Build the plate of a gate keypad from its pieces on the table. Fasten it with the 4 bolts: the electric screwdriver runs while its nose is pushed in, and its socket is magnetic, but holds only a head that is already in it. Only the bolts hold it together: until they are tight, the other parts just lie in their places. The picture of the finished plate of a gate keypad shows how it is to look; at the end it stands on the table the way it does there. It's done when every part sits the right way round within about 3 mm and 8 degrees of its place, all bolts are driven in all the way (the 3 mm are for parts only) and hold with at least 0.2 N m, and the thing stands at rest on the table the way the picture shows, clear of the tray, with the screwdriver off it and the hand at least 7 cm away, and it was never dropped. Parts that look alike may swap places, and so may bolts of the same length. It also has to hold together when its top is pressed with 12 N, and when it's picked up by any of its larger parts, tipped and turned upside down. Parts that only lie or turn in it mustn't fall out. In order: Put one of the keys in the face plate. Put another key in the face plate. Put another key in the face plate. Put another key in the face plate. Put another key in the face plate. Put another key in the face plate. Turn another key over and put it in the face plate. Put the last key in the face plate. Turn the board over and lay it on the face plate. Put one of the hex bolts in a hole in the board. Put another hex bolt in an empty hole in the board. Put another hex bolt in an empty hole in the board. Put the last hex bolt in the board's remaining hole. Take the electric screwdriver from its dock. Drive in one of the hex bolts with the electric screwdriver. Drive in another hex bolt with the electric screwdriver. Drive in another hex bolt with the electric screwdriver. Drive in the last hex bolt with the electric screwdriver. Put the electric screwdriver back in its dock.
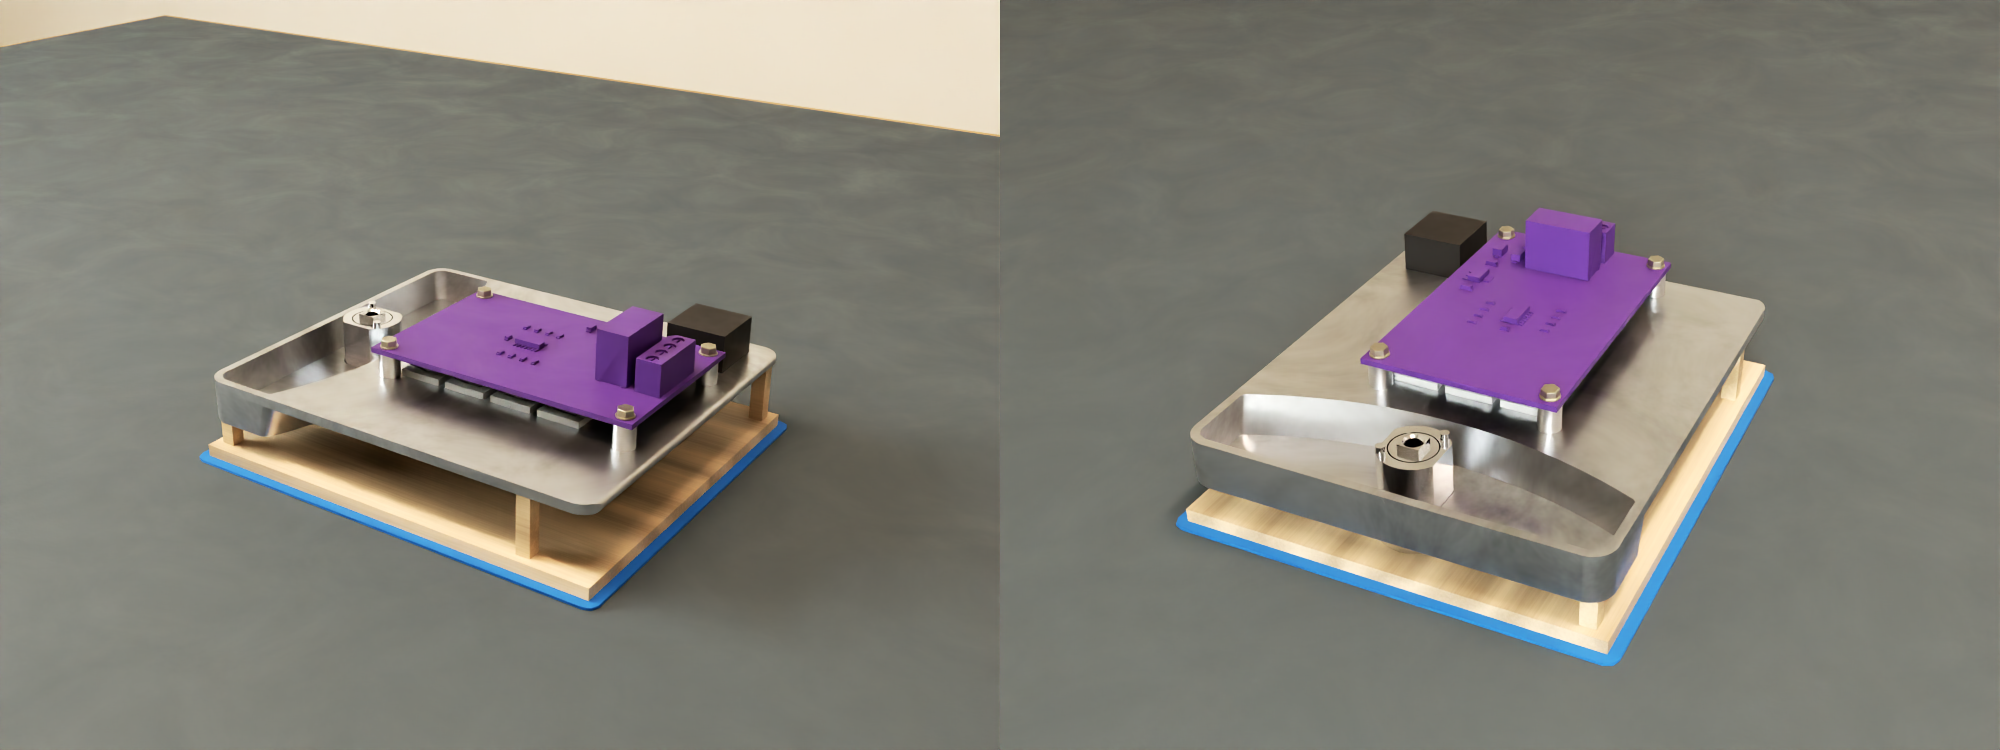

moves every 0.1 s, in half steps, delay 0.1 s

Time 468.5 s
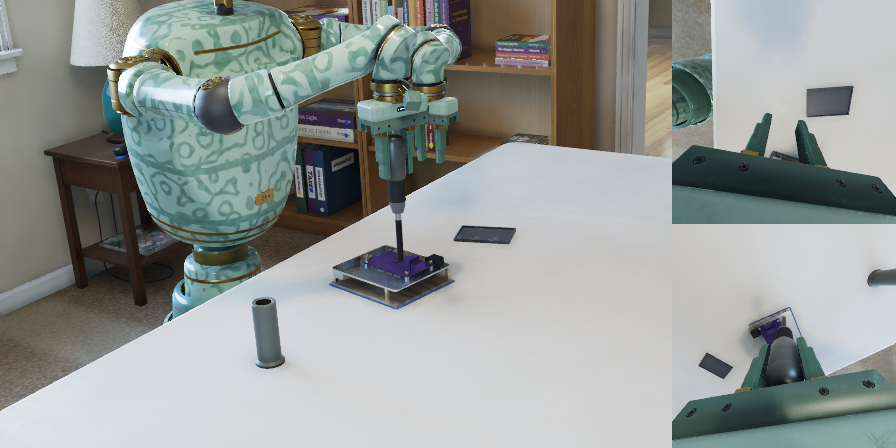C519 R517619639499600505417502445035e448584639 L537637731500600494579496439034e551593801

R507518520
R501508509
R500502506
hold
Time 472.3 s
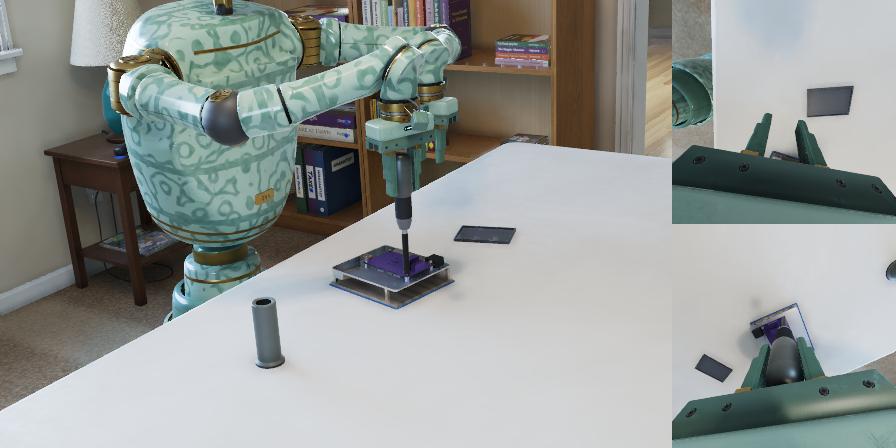C519 R518626641499600506417502445035e449589640 L536637731501600494579496439034e551593801

hold
hold
R498514499
hold
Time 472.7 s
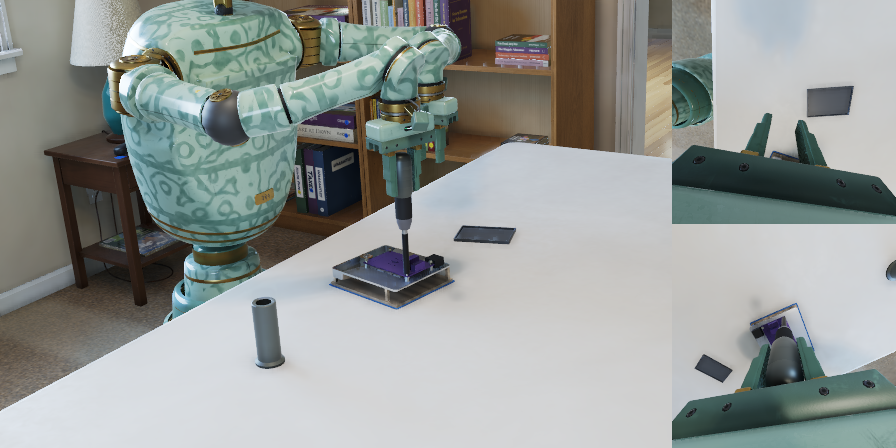C519 R518626641498600506417502445035e449589640 L536637731501600494579496439034e551593801

hold
R500512500
hold
hold
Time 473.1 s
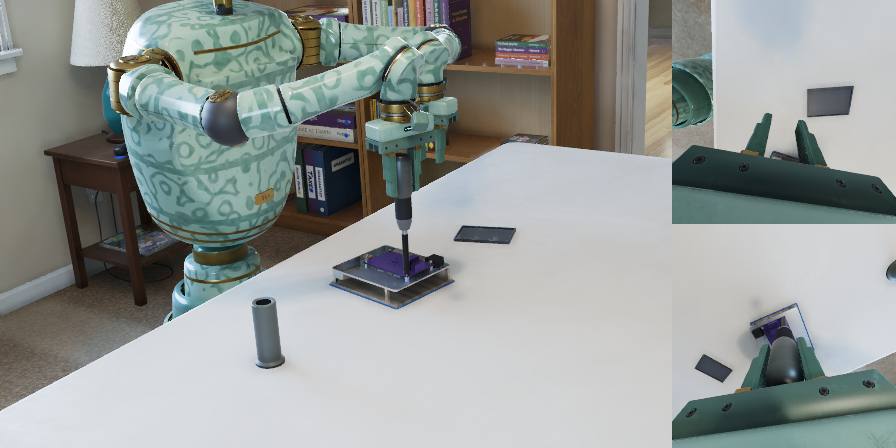C519 R518626641498600506417502445035e449589640 L536637731500600494579496439034e551593801

R498514499
hold
hold
hold
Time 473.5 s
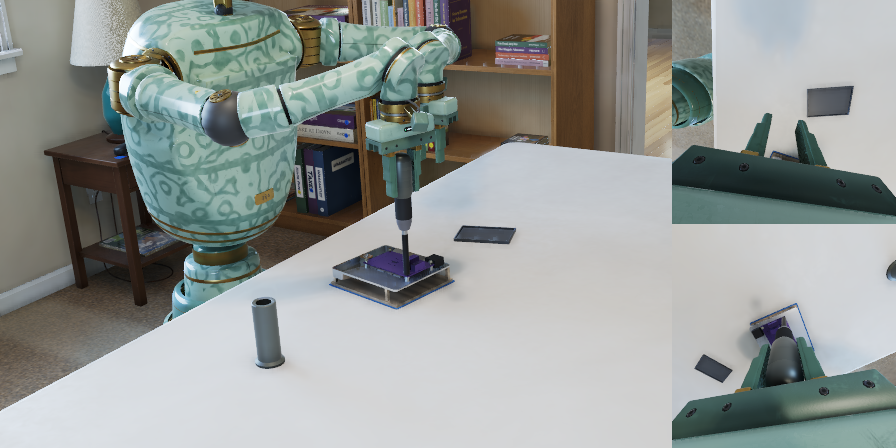C519 R518626641499600506417502445035e449589640 L536637731501600494579496439034e551593801

hold
hold
hold
hold
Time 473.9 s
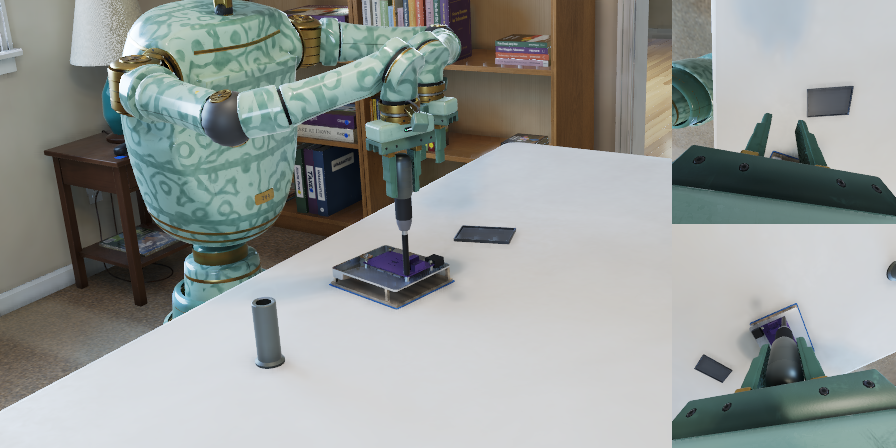C519 R518626641499600506417502445035e449589640 L536637731501600494579496439034e551593801

hold
R500514500
hold
hold
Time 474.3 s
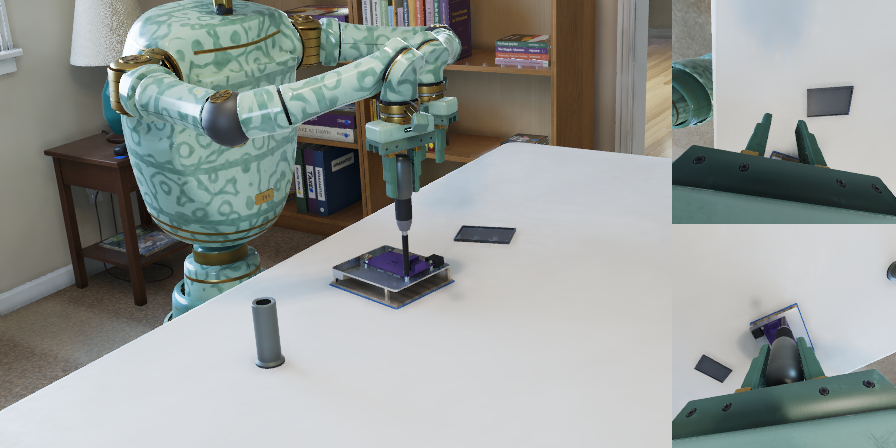C519 R518626641498600506417502445035e449589640 L536637731501600494579496439034e551593801

hold
hold
hold
hold
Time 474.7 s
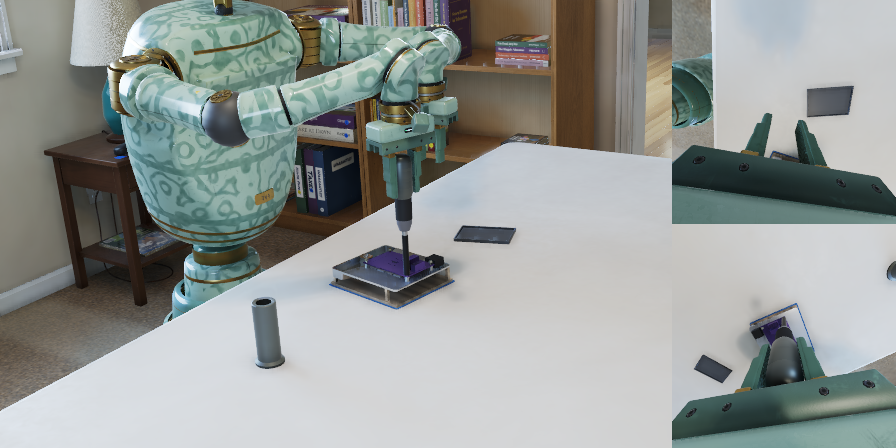C519 R518627641499600505417502444035e449589640 L536637731501600494579496439034e551593801

hold
hold
hold
R497514501
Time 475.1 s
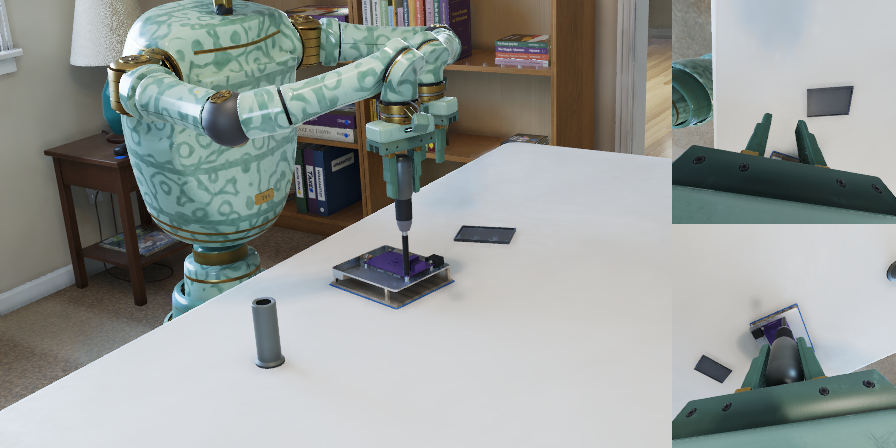C519 R518627641499600505417502445035e449589640 L536637731501600494579496439034e551593801

hold
hold
hold
hold
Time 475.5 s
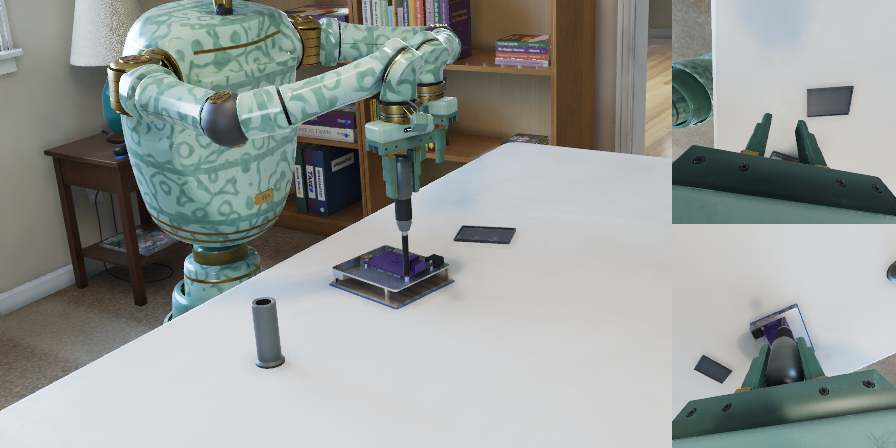C519 R518627642499600505417502445035e449589640 L536637731501600494579496439034e551593801

hold
hold
hold
hold
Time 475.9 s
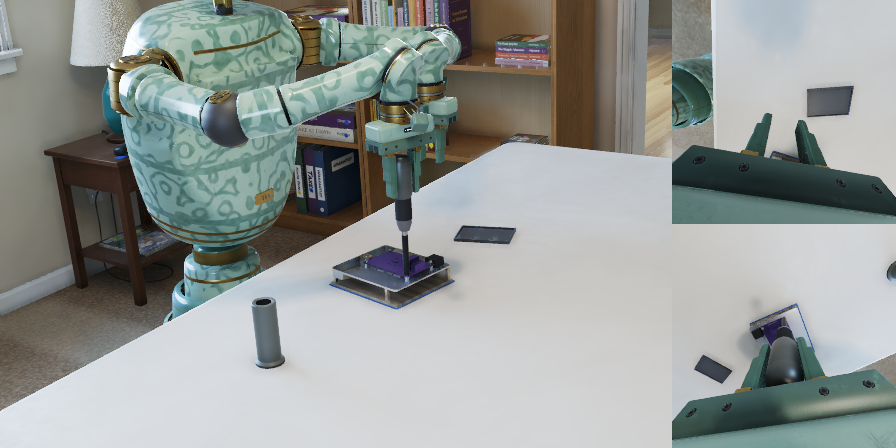C519 R518627642499600505417502445035e449589640 L536637731501600494579496439034e551593801

hold
hold
hold
hold
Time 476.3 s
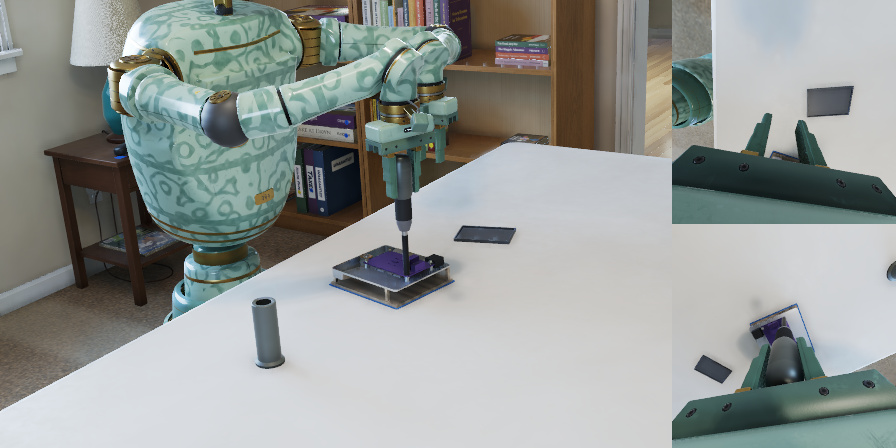C519 R518627642499600505417502445035e449589640 L536637731501600494579496439034e551593801

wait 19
R500512500
R498504499
R498496499
R497484501
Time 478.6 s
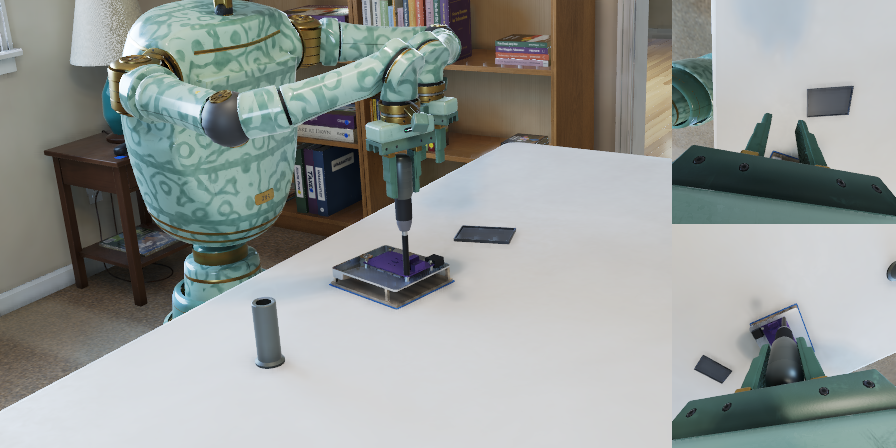C519 R518626641499600505417502445035e449588640 L537637731500600494579496439034e551593801

R491476507
R473470528
R454476548
R444486557
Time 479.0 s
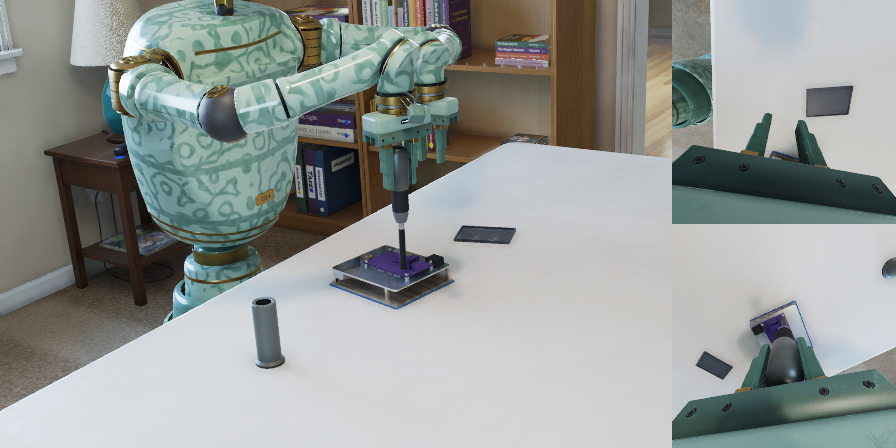C519 R514622645499600505417502445035e445585637 L537637731500600494579496439034e551593801

R444492557
R448498552e471500481
R459502541
R473504528
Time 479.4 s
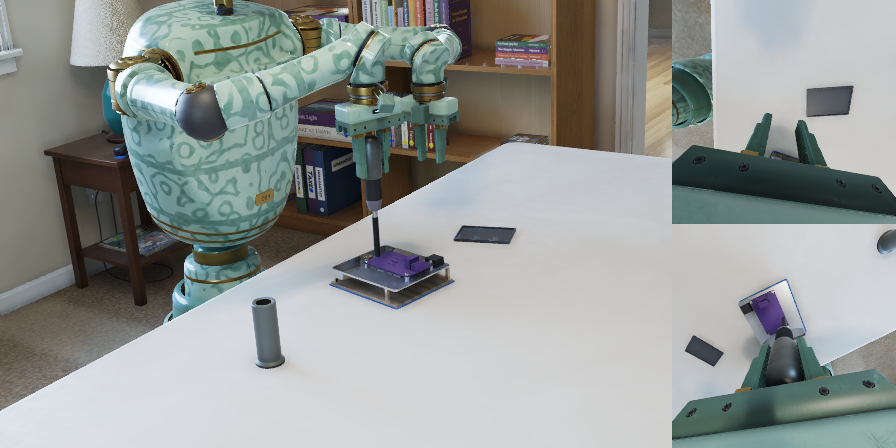C519 R503621657499600505417502445035e438585632 L537637731500600494579496439034e551593801

R487502516
R494502510
R495500507
hold
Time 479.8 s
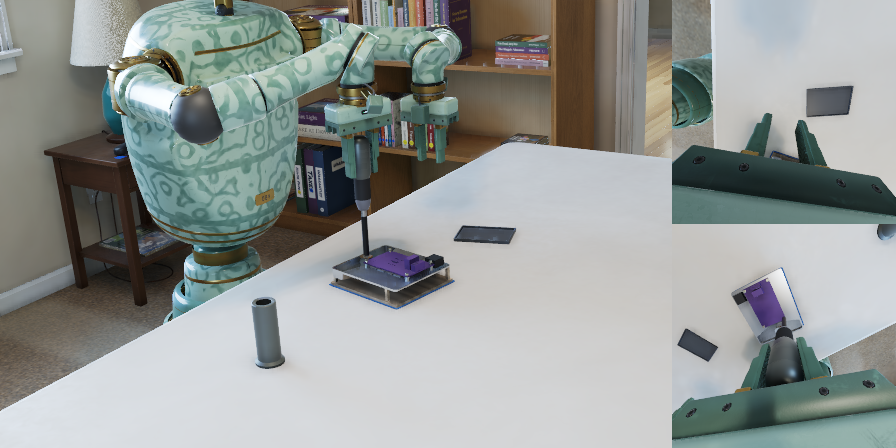C519 R501622660498600505417502445035e438585632 L537637731500600494579496439034e551593801

hold
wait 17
R499498502
R500504500
R500508500
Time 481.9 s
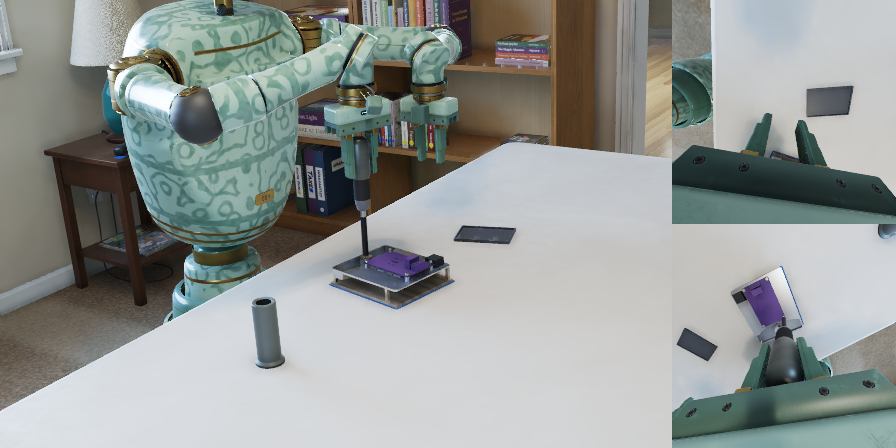C519 R501623660498600505417502445035e438585632 L537637731500600494579496439034e551593801

R500510500
R500510500
R500510500
R498512499
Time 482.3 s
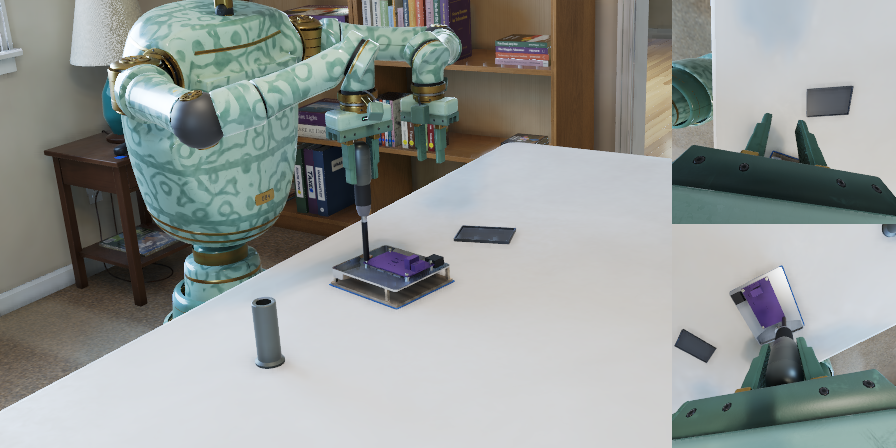C519 R501625660498600506417502445035e438587632 L536637731501600494579496439034e551593801

R498512499
hold
R500508500
R500510500
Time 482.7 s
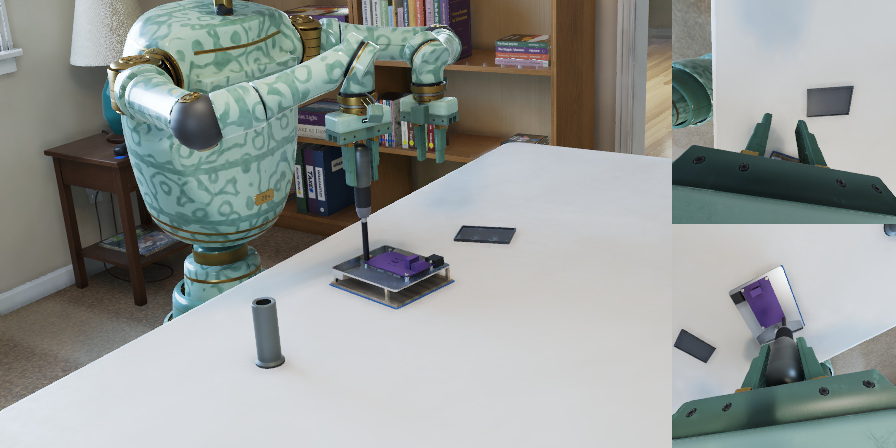C519 R501626660498600506417502445035e437587632 L536637731500600494579496439034e551593801

R498510499
R498512499
hold
hold
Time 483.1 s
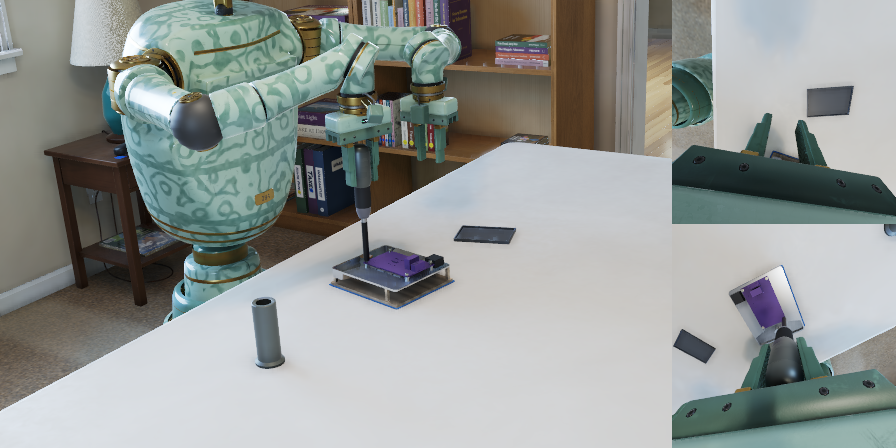C519 R501626660498600506417502445035e437587632 L536637731501600494579496439034e551593801

hold
hold
R498512499
hold
